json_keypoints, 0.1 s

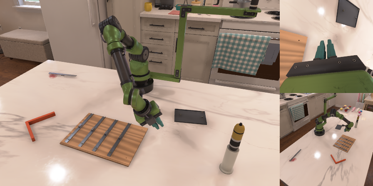R 349 208 55, -42 38 -83, -40 74 54, 11. Camera 988 351 632, -79 -28 -54, -33 95 -1
{"arm": {"points": [398.7, 163.2, 154.2, 354.9, 196.8, 46.5, 342.5, 220.0, 63.3]}}

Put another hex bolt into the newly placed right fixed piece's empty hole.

{"arm": {"points": [370.8, 191.3, 157.5, 333.2, 215.3, 45.0, 312.8, 233.4, 60.0]}}
